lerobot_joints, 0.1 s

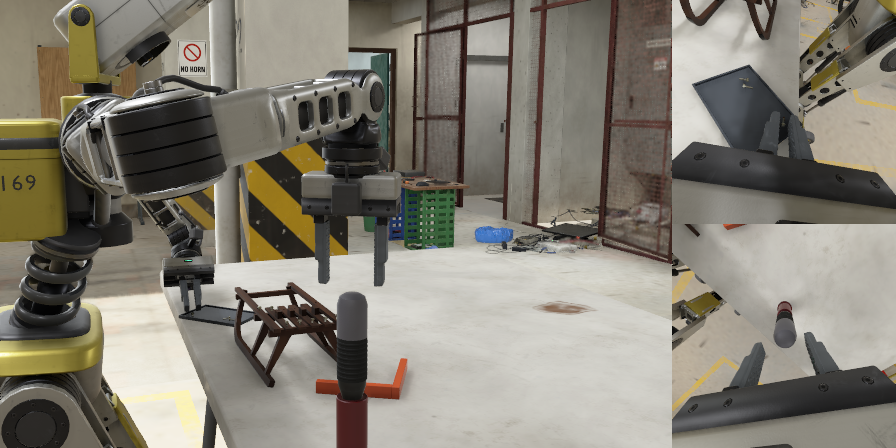R joints 130 86 -118 127 -81 98 -19, 312 -345 249, 0 0 -100, 87 -50 0, 56. L joints 68 89 -124 85 -22 68 -143, 218 393 25, -4 -82 -57, -100 5 0, 13. Torso joints 405. Base. Camera 22 -1134 447, 32 93 -16, 95 -32 0
{"right_j1.pos": 129.5, "right_j2.pos": 86.1, "right_j3.pos": -117.8, "right_j4.pos": 127.3, "right_j5.pos": -80.8, "right_j6.pos": 97.8, "right_j7.pos": -18.9, "right_grip.pos": 51, "left_j1.pos": 68.2, "left_j2.pos": 89.2, "left_j3.pos": -124.1, "left_j4.pos": 84.8, "left_j5.pos": -22.2, "left_j6.pos": 67.5, "left_j7.pos": -143.2, "left_grip.pos": 12, "t1.pos": 405.1, "forward.pos": 0.0, "left.pos": 0.0, "turn_left.pos": 0.0}

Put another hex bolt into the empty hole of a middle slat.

{"right_j1.pos": 129.5, "right_j2.pos": 86.1, "right_j3.pos": -117.8, "right_j4.pos": 127.3, "right_j5.pos": -80.8, "right_j6.pos": 97.8, "right_j7.pos": -18.9, "right_grip.pos": 51, "left_j1.pos": 67.6, "left_j2.pos": 88.5, "left_j3.pos": -124.4, "left_j4.pos": 84.3, "left_j5.pos": -21.4, "left_j6.pos": 67.1, "left_j7.pos": -144.0, "left_grip.pos": 15, "t1.pos": 405.1, "forward.pos": 0.0, "left.pos": 0.0, "turn_left.pos": 0.0}
